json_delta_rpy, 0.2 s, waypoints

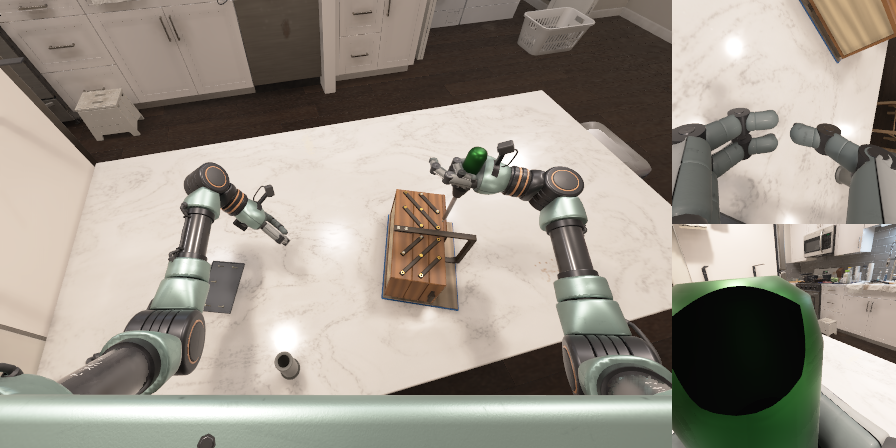R 576 -203 344, 33 94 -2, 94 -33 -2, 0, tips 0 6 137, 12 -31 59, -12 -31 61. L 517 130 134, -12 -61 -78, -75 -46 47, 9, tips 0 14 129, 12 -13 131, -12 -13 131. Base. Head 0 56. Camera 125 -2 785, 56 0 -83, 0 -100 0

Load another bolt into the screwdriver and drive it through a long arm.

{"right": {"position": {"x": 0.5, "y": 0.8, "z": -17.7}, "rotation": {"roll": -0.5, "pitch": 0.1, "yaw": 0.0}, "thumb": {"thumb_x": 0.0, "thumb_y": 9.5, "thumb_z": -5.0}, "index": {"index_x": -2.0, "index_y": 42.0, "index_z": -38.8}, "middle": {"middle_x": 2.0, "middle_y": 42.0, "middle_z": -40.8}}, "left": {"position": {"x": -12.1, "y": 45.5, "z": -15.3}, "rotation": {"roll": 9.6, "pitch": -1.4, "yaw": -0.2}, "grip": 0.04, "thumb": {"thumb_x": 0.0, "thumb_y": -3.0, "thumb_z": -2.0}, "index": {"index_x": 0.0, "index_y": 3.0, "index_z": -1.5}, "middle": {"middle_x": 0.0, "middle_y": 3.0, "middle_z": -1.5}}, "base": {"forward": 0.2, "left": -0.3, "turn_left": 0.0}, "head": {"pan": 0.0, "tilt": 0.1}}
